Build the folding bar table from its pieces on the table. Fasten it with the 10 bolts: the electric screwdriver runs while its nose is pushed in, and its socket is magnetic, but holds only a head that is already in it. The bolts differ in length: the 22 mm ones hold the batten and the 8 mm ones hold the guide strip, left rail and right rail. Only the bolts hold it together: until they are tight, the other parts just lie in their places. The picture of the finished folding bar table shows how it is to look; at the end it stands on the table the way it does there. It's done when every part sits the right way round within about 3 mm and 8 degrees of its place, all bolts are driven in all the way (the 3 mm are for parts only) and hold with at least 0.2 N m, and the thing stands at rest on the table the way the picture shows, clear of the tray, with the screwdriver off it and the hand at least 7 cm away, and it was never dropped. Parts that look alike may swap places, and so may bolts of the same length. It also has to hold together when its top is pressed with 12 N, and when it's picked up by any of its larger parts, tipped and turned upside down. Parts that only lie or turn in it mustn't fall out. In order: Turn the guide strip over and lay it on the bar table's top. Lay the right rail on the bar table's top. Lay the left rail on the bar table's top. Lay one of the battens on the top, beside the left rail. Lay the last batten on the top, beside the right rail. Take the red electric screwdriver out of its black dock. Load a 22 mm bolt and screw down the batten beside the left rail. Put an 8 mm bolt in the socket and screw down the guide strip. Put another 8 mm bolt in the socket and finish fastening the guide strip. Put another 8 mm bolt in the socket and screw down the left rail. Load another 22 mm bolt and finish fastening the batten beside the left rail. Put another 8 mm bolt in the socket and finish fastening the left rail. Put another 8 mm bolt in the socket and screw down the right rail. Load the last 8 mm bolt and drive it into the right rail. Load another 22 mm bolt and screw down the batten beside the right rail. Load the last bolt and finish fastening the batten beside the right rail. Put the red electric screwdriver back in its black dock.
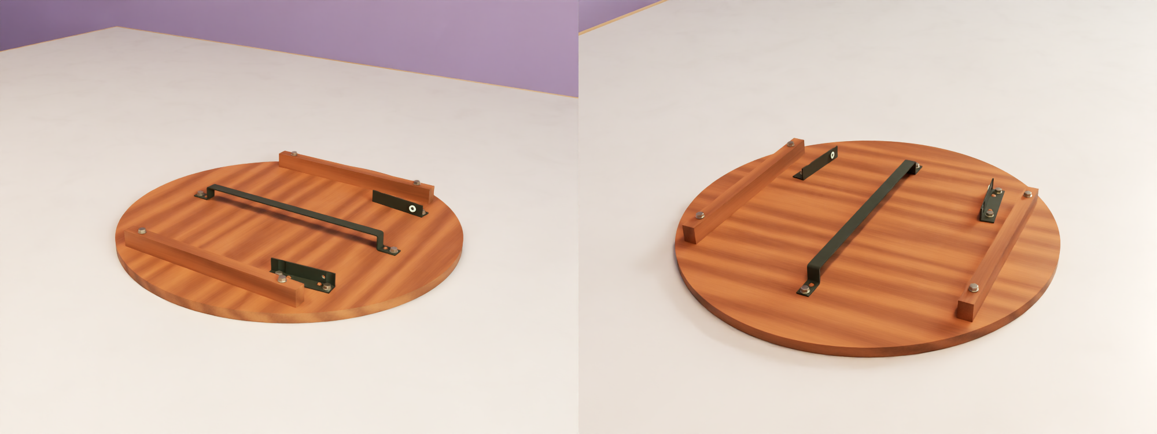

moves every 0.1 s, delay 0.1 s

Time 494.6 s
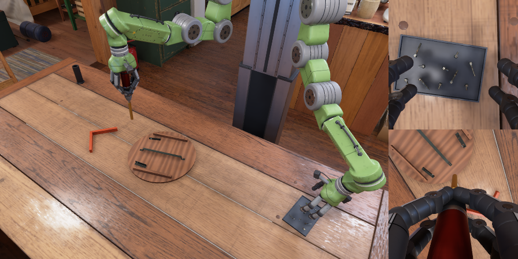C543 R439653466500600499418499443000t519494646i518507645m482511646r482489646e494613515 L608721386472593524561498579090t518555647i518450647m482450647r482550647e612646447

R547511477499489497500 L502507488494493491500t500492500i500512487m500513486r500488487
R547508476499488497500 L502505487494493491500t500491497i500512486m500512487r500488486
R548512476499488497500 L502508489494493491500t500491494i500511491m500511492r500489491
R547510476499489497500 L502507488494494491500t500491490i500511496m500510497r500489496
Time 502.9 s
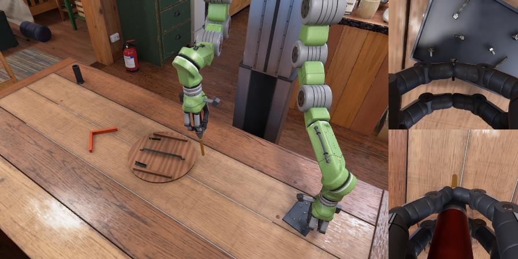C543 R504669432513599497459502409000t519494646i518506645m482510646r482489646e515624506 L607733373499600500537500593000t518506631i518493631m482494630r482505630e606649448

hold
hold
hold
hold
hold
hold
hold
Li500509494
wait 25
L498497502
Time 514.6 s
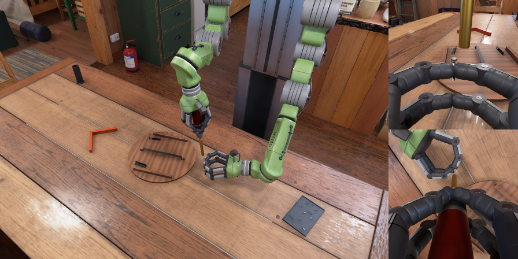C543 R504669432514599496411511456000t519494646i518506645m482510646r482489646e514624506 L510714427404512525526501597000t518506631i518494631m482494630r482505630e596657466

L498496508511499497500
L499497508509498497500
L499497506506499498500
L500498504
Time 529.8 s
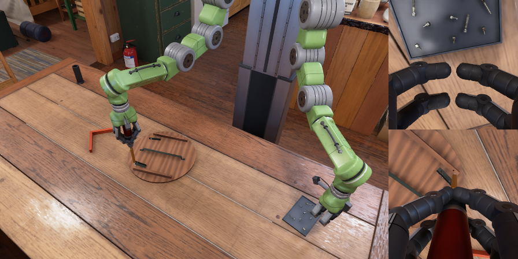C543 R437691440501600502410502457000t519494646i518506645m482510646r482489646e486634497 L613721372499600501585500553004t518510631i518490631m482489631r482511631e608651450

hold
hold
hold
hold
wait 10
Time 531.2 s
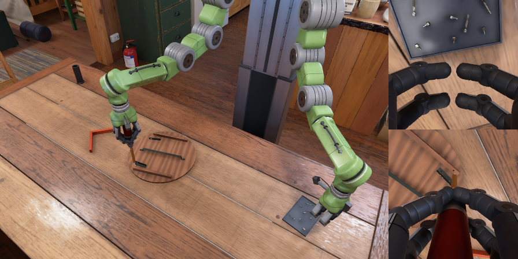C543 R437691440501600502410502457000t519494646i518506645m482510646r482489646e486634497 L613721372499600501585500553004t518510631i518490631m482489631r482511631e608651450

hold
hold
hold
hold
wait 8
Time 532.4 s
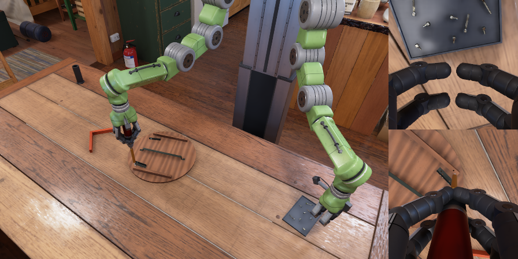C543 R437691440501600502410502457000t519494646i518506645m482510646r482489646e486634497 L613721372499600501585500553004t518510631i518490631m482489631r482511631e608651450

hold
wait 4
R502498501
R503498499
R503500498
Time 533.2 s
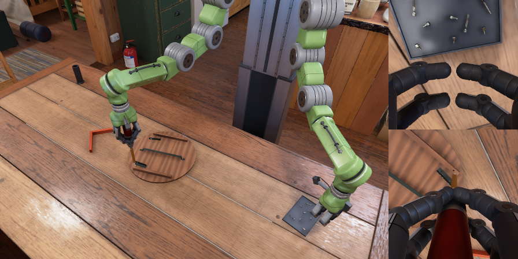C543 R437691440501600502410502457000t519494646i518506645m482510646r482489646e486634497 L613721372499600501585500553004t518510631i518490631m482489631r482511631e608651450

R503502499500500499500
R502502500
R501501501
hold
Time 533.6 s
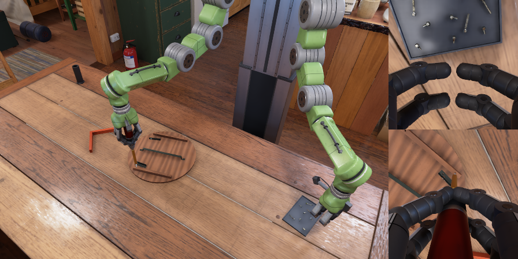C543 R438692439502600502410503457000t519494646i518506645m482510646r482489646e486634496 L613721372499600501585500553004t518510631i518490631m482489631r482511631e608651450

hold
hold
hold
hold
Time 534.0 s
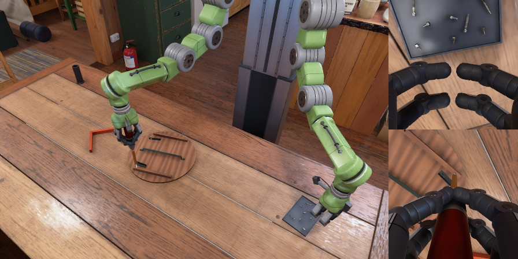C543 R438692439502600502410503457000t519494646i518506645m482510646r482489646e486634497 L613721372499600501585500553004t518510631i518490631m482489631r482511631e608651450

hold
hold
hold
hold
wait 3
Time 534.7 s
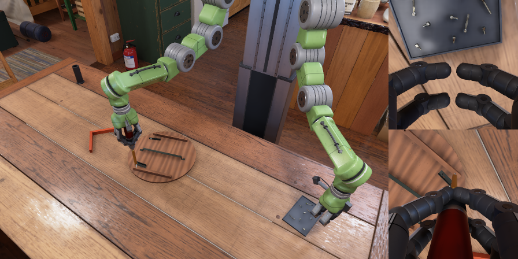C543 R438692439502600502410503457000t519494646i518506645m482510646r482489646e486634497 L613721372499600501585500553004t518510631i518490631m482489631r482511631e608651450

hold
hold
hold
hold
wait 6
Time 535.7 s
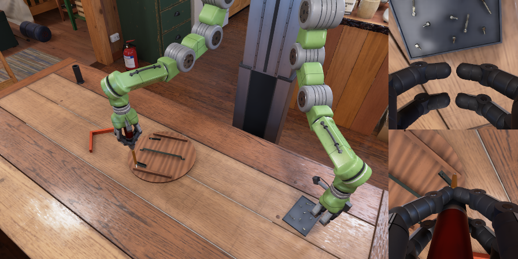C543 R438692439502600502410503457000t519494646i518506645m482510646r482489646e486634497 L613721372499600501585500553004t518510631i518490631m482489631r482511631e608651450

hold
hold
hold
hold
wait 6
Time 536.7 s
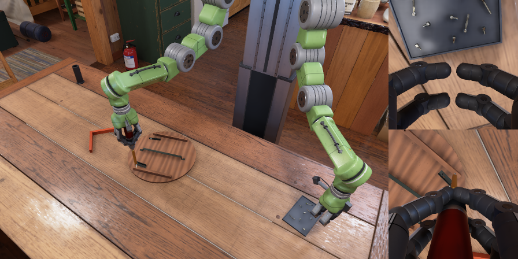C543 R438692439502600502410503457000t519494646i518506645m482510646r482489646e486634497 L613721372499600501585500553004t518510631i518490631m482489631r482510631e608651450

hold
R500498500
R500499500
hold
R501499501
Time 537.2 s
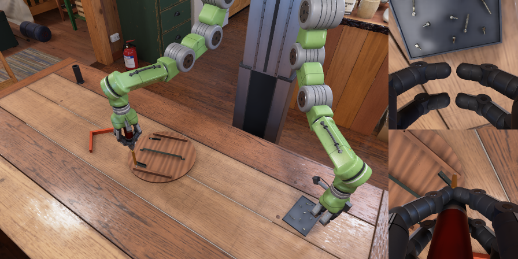C543 R438692439502600502410503457000t519494646i518506645m482510646r482489646e486634496 L613721372499600501585500553004t518510631i518490631m482489631r482511631e608651450

hold
hold
hold
hold
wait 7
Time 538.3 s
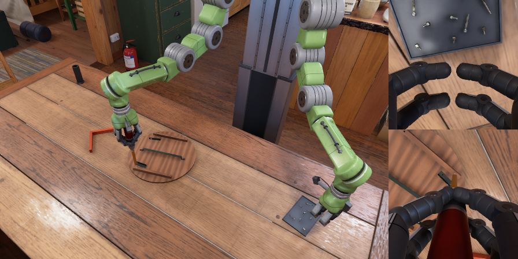C543 R438692439502600502410503457000t519494646i518506645m482510646r482489646e486634496 L613721372499600501585500553004t518510631i518490631m482489631r482511631e608651450

hold
hold
hold
hold
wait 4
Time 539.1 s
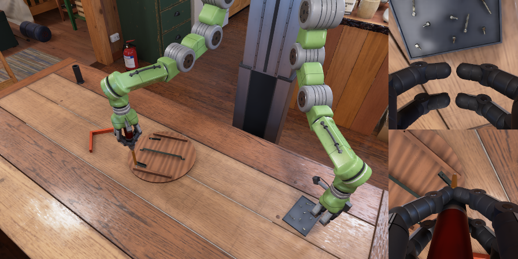C543 R438692439502600502410503457000t519494646i518506645m482510646r482489646e486634496 L613721372499600501585500553004t518510631i518490631m482489631r482511631e608651450

hold
hold
hold
hold
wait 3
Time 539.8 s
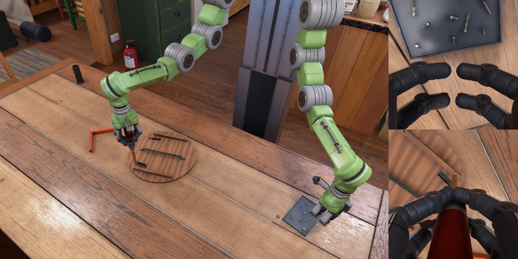C543 R438692439502600502410503457000t519494646i518506645m482510646r482489646e486634496 L613721372499600501585500553004t518510631i518490631m482489631r482511631e608651450

hold
hold
R500501502
R500503502
hold
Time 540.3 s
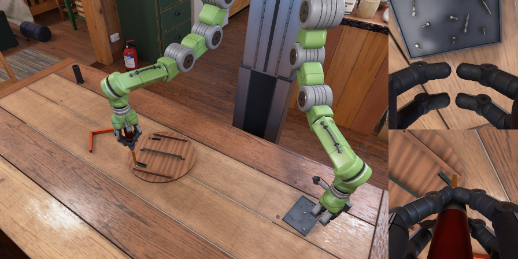C543 R438693439502600502410503457000t519494646i518506645m482510646r482489646e486634496 L613721372499600501585500553004t518510631i518490631m482489631r482511631e608651450

hold
hold
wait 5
R501499501
R501500501
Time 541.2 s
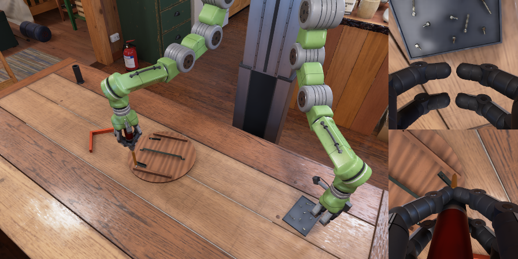C543 R438693439502600502410503457000t519494646i518506645m482510646r482489646e486635496 L613721372499600501585500553004t518510631i518490631m482489631r482511631e608651450

R500501501
R500503501
R500503501
R501503501
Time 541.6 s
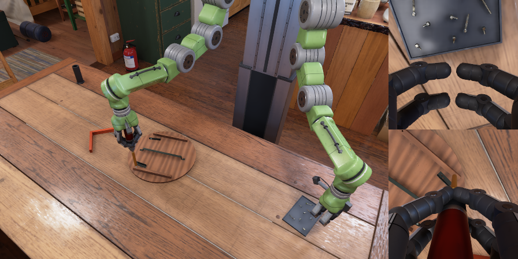C543 R438695439502600502410503457000t519494646i518506645m482510646r482489646e486635496 L613721372499600501585500553004t518510631i518490631m482489631r482511631e608651450

hold
hold
hold
hold
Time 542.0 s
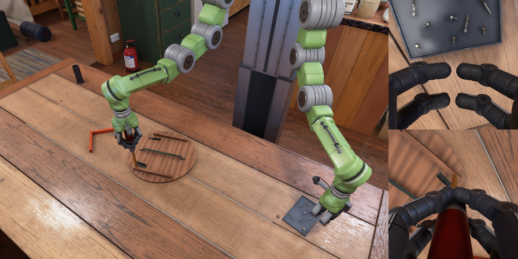C543 R438696439502600502410503457000t519494646i518506645m482510646r482489646e486635496 L613721372499600501585500553004t518510631i518490631m482489631r482511631e608651450

hold
hold
hold
hold
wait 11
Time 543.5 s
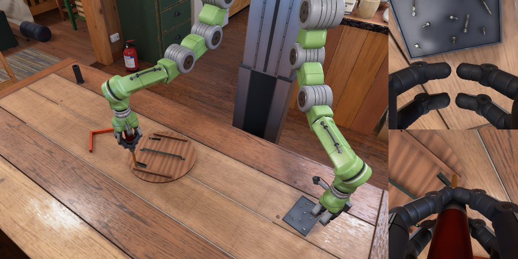C543 R438696439502600502410503457000t519494646i518506645m482510646r482489646e486635496 L613721372499600501585500553004t518510631i518490631m482489631r482511631e608651450

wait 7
R501501502
R501503502
R500503502
hold
hold
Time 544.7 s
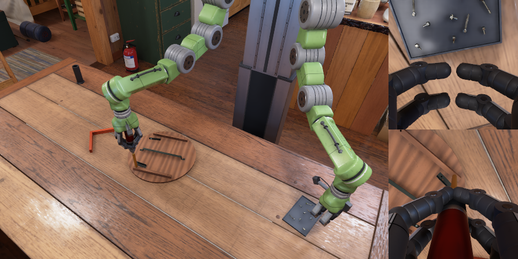C543 R438696439502600502410503457000t519494646i518506645m482510646r482489646e486636496 L613721372499600501585500553004t518510631i518490631m482489631r482511631e608651450

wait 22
R501502502
R501503502
hold
R501503502
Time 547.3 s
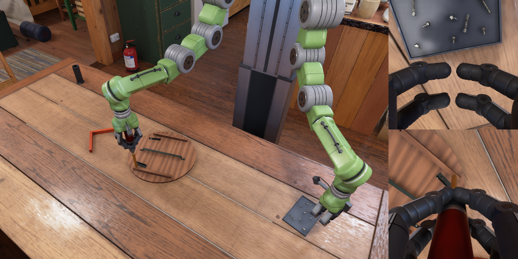C543 R438697439502600502410502457000t519494646i518506645m482510646r482489646e486636496 L613721372499600501585500553004t518510631i518490631m482489631r482511631e608651450

R501503501
hold
hold
R501503502
hold
hold
R501503503
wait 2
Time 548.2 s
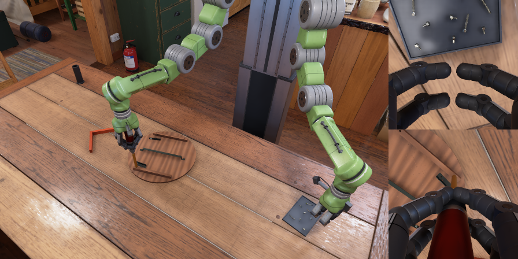C543 R438697439502600502410502457000t519494646i518506645m482510646r482489646e486636496 L613721372499600501585500553004t518510631i518490631m482489631r482511631e608651450

hold
R500504503
hold
R500503502
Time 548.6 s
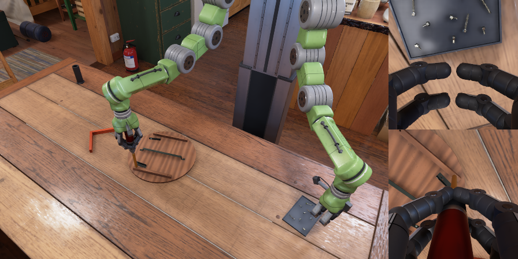C543 R438697439502600502410502457000t519494646i518506645m482510646r482489646e486636496 L613721372499600501585500553004t518510631i518490631m482489631r482511631e608651450

hold
R500504501
hold
R501503502500500500500
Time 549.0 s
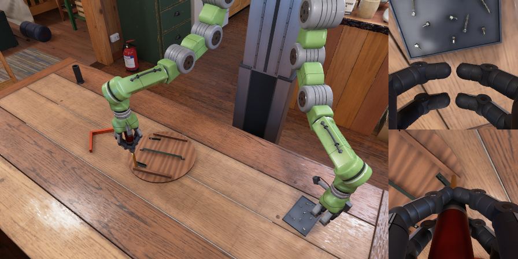C543 R438697439502600502410502457000t519494646i518506645m482510646r482489646e486636496 L613721372499600501585500553004t518510631i518490631m482489631r482511631e608651450

R502503502
hold
hold
hold
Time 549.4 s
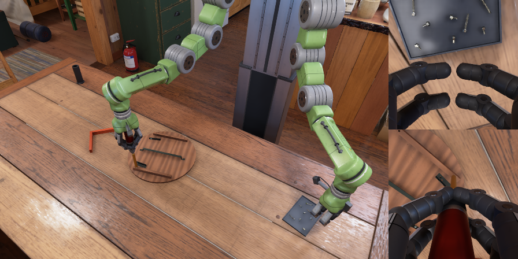C543 R438697439502600501410502457000t519494646i518506645m482510646r482489646e486636496 L613721372499600501585500553004t518510631i518490631m482489631r482511631e608651450

hold
R501504503
hold
R501503502500500500500
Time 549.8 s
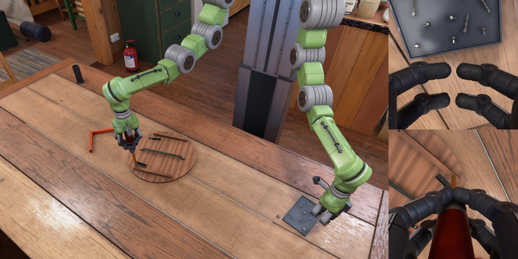C543 R438697439502600501410502457000t519494646i518506645m482510646r482489646e486636496 L613721372499600501585500553004t518510631i518490631m482489631r482511631e608651450

R501503502
hold
hold
hold
